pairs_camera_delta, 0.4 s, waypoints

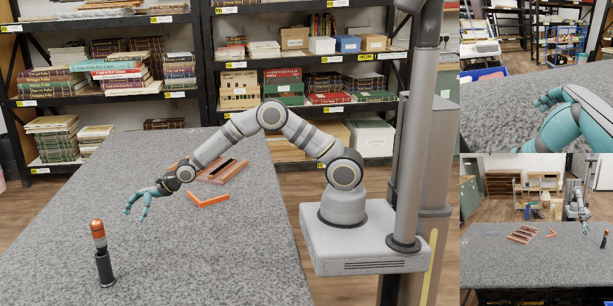R -299 192 1213, -43 88 -23, -75 -20 63, 68, tips 13 -1 105, 18 79 105, 3 79 105. Base. Camera 743, -6 -93 -36

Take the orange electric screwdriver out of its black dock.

position x=+1 y=-1 z=+0 rotation rx=-0.1 ry=+0.0 rz=+0.0 grip=+1 thumb thumb_x=+0 thumb_y=+0 thumb_z=+0 index index_x=+0 index_y=+0 index_z=+0 middle middle_x=+0 middle_y=+0 middle_z=+0 | base forward=-1 left=+64 turn_left=+0.0
